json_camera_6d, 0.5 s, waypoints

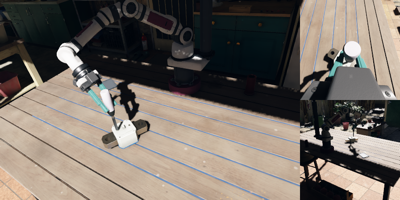R -149 22 787, 61 79 8, -61 54 -58, 33. Camera 650, -14 -80 -59
{"arm": {"position": [-0.149, 0.022, 0.787], "rotation": [0.498, -0.304, -0.812, -0.614, 0.539, -0.577], "gripper": 0.033}}

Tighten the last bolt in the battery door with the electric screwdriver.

{"arm": {"position": [-0.147, 0.033, 0.795], "rotation": [0.495, -0.298, -0.816, -0.612, 0.547, -0.571], "gripper": 0.000}}
